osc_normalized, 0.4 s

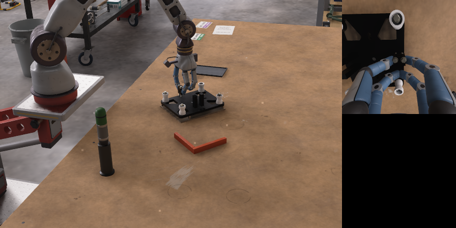R 716 265 59, -1 2 -100, -74 68 2, 15, tips 18 -14 145, 18 17 145, -18 5 145, -18 -4 145. Base. Camera 1271 -1524 928, -29 84 -46, 95 31 -4

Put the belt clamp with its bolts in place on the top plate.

[0.002, -0.001, -0.046, 0.000, 0.000, 0.000, 1.00, 0.000, 0.000, 0.000, 0.000, 0.000, 0.000, 0.000, 0.000, 0.000, 0.000, 0.000, 0.000, 0.000, 0.000, 0.000]
